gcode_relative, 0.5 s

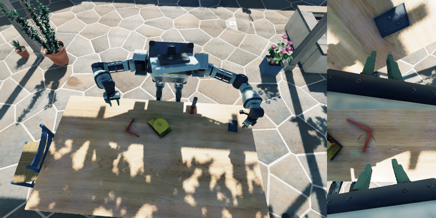R 439 -403 1037, 13 1 -99, 24 -97 3, 47. L 483 628 914, 1 1 -100, -70 71 -1, 26. Base. Camera 1118 22 2187, -50 -4 -86, -8 100 0

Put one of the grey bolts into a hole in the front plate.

T2 G91 G1 X-29.9 Y-18.5 Z-51.2 A-0.2 B0.7 C-10.0 S25.6
